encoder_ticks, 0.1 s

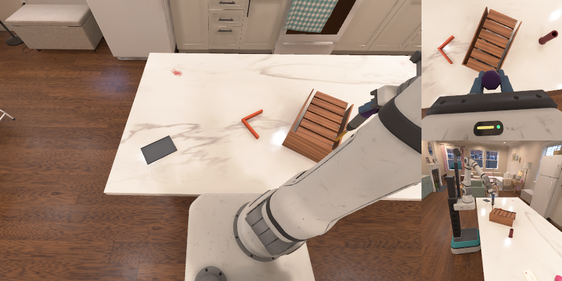R joints 56 6 118 27 43 -69, 379 -344 326, 41 -4 -91, -9 -100 0, 30. Torso joints 502. Base. Head 0 58. Camera -7 150 759, 53 0 -85, 0 -100 0
2685,2113,3395,2360,2538,1265,30,502,0,0,2048,2049,2706

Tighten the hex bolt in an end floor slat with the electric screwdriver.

2686,2111,3396,2360,2539,1265,0,502,0,0,2048,2049,2706
